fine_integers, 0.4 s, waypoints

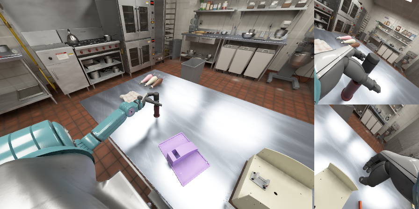R 608 -261 245, 0 0 -100, 100 -1 0, 25, tips 15 27 124, 21 67 125, 4 67 125. L 572 410 146, 76 -58 -29, -61 -79 -1, 96, tips 15 10 124, 21 -104 125, 4 -104 126. Base. Head 41 40. Camera 150 55 567, 58 50 -65, 65 -76 0
60812,-26114,24511,22248,22109,-9,2529,1482,2684,12397,2084,6703,12526,364,6724,12543,57241,40989,14633,21353,-7323,15909,9600,1476,1031,12357,2116,-10438,12464,387,-10434,12554,0,0,0,7113,7023

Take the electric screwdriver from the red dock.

60818,-26125,24502,22251,22116,2,2572,1491,2672,12399,2088,6704,12526,364,6674,12559,60146,38336,13976,21380,-7320,15897,8238,1496,89,12456,2106,-9428,12570,392,-9581,12553,3,-15,-4,7094,7025
